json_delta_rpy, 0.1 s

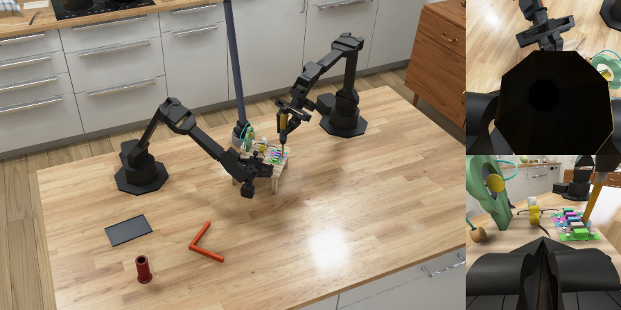R 267 -44 108, -67 63 -39, 68 73 2, 0. L 278 42 226, 17 -47 -87, -94 -34 0, 28. Camera 1589 -671 1310, -73 28 -63, 37 93 -1

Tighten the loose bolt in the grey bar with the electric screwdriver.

{"left": {"position": {"x": 0.0, "y": 0.0, "z": -0.4}, "grip": 0.34}}
